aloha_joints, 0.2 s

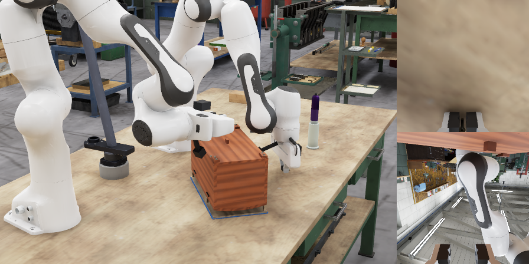R joints 27 -10 -5 158 120 67 27, 425 -65 285, 25 96 -7, -97 25 -1, 25. L joints 37 29 -22 141 42 15 17, 505 298 12, 0 0 -100, -64 77 0, 7. Camera 1131 -1455 757, -46 83 -32, 88 48 -1
[0.650, 0.508, -0.378, 2.462, 0.739, 0.270, 0.294, 0.08, 0.472, -0.183, -0.089, 2.766, 2.095, 1.173, 0.463, 0.31]

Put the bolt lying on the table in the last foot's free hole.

[0.650, 0.508, -0.378, 2.462, 0.738, 0.270, 0.294, 0.00, 0.472, -0.183, -0.089, 2.766, 2.095, 1.173, 0.464, 0.31]
